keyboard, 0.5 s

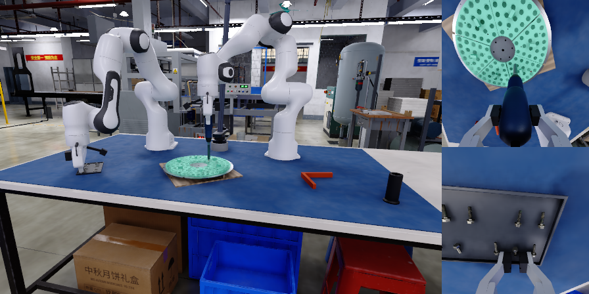R -598 364 1031, -1 100 0, 41 0 -91, 10. L -54 161 1110, 2 100 -1, -3 1 100, 36. Camera 380, 0 24 97, 100 -1 0

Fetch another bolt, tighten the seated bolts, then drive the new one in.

R> d1 f1 w1 x3 L> f3 s2 x10
